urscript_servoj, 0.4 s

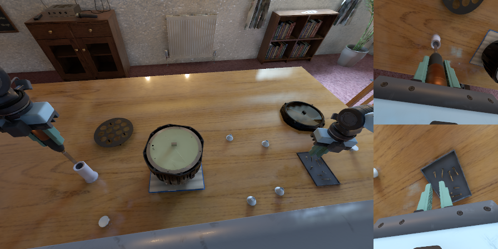R joints 110 75 -122 83 95 -58 25, 418 -564 66, 0 0 -100, -32 -95 0, 16. L joints 102 63 -79 108 89 -96 45, 457 338 253, 0 0 -100, 0 -100 0, 30. Torso joints 466. Base. Camera 152 -9 622, 65 -8 -75, -12 -99 0
servoj([1.9142, 1.3076, -2.1355, 1.4510, 1.6510, -1.0210, 0.4450]) # right
rq_move(217) # right
servoj([1.7851, 1.0929, -1.3810, 1.8895, 1.5479, -1.6715, 0.7872]) # left
rq_move(184) # left
set_torso([0.466])
set_base([0.000, 0.000, 0.0000])

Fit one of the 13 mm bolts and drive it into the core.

servoj([1.7955, 1.0916, -1.3734, 1.8887, 1.5573, -1.6862, 0.7885]) # left
rq_move(255) # left
